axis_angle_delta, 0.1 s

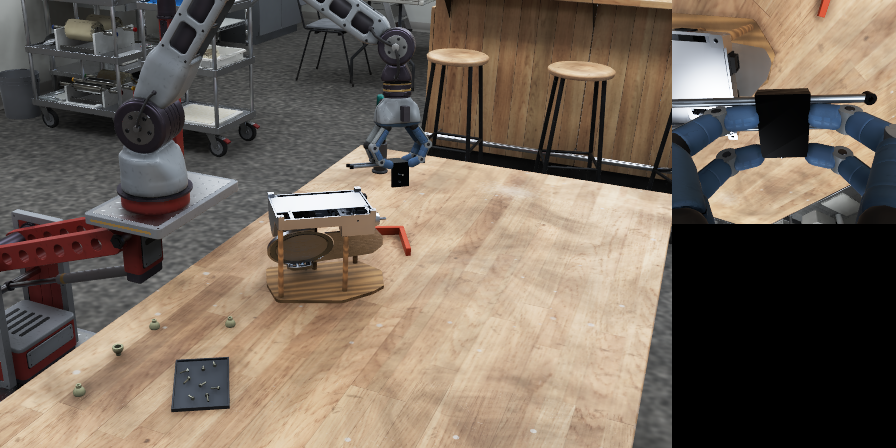R 864 79 254, 9 -11 -99, 74 67 -1, 33, tips 18 -24 130, 18 24 130, -18 24 130, -18 -24 130. Base. Camera 1390 -1455 825, -36 84 -40, 91 41 2

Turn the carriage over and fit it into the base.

position: -1.3 -5.0 -0.2; rotation: 0.66 0.55 -0.51 3.0; gripper: 1.8; thumb: 0.0 0.7 -0.3; index: 0.0 -1.1 -0.4; middle: 0.0 -1.1 -0.4; ring: 0.0 1.2 -0.5
